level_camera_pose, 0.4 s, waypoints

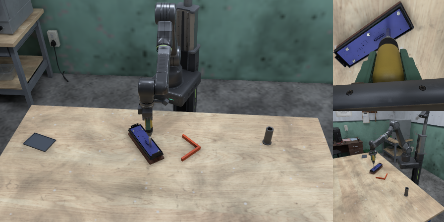R -106 1142 1282, -1 100 0, 3 0 -100, 36. Base. Camera 1344, -1 64 77, 100 2 0
R474785571499600500503500400036 B500500500

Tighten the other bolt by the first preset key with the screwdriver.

R474786571499600501503501400000
